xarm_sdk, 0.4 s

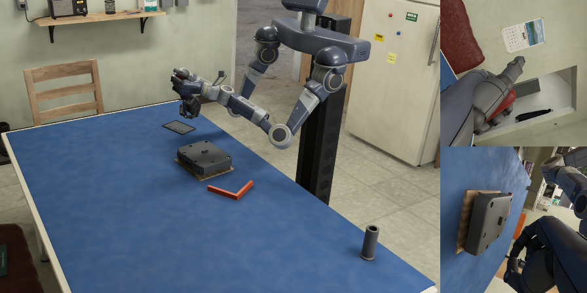R 521 -185 912, 74 48 -48, -57 82 -7, 0, tips 18 38 107, 19 52 109, 7 45 62, -10 43 56, -22 42 51. L 570 -190 1129, 33 -85 42, -94 -33 7, 0, tips 69 -94 79, 21 -47 90, 5 -36 80, -11 -30 66, -27 -39 73. Base. Camera 1361 1496 1728, -46 -76 -45, -86 51 2
right.set_servo_cartesian([521.0, -185.3, 912.3, -172.1, 61.1, -138.1])
right.set_gripper_position(0)
right.move_thumb(18.4, 38.5, 106.6)
right.move_index(19.4, 51.9, 108.5)
right.move_middle(7.0, 44.9, 62.4)
right.move_ring(-9.9, 42.7, 56.1)
right.move_little(-22.0, 42.0, 50.9)
left.set_servo_cartesian([570.4, -189.8, 1129.4, 10.0, -64.9, 100.3])
left.set_gripper_position(0)
left.move_thumb(68.6, -93.8, 79.0)
left.move_index(21.5, -46.7, 89.8)
left.move_middle(5.2, -35.8, 79.8)
left.move_ring(-10.8, -30.1, 66.2)
left.move_little(-27.5, -39.0, 72.6)
base.move(0.0, 0.0, 0.0)

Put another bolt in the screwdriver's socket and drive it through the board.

right.set_servo_cartesian([520.8, -185.3, 912.4, -172.2, 61.0, -138.2])
right.set_gripper_position(71)
right.move_thumb(18.3, 30.2, 107.0)
right.move_index(18.3, 62.8, 108.2)
right.move_middle(6.9, 43.9, 67.0)
right.move_ring(-9.9, 40.7, 59.1)
right.move_little(-22.0, 41.0, 53.4)
left.set_servo_cartesian([570.3, -189.9, 1129.9, 10.2, -65.2, 100.2])
left.set_gripper_position(2)
left.move_thumb(64.8, -95.2, 79.6)
left.move_index(21.5, -45.0, 85.1)
left.move_middle(5.2, -37.0, 73.7)
left.move_ring(-11.2, -31.6, 61.9)
left.move_little(-27.5, -39.4, 70.4)
base.move(-0.2, 0.2, 0.0)
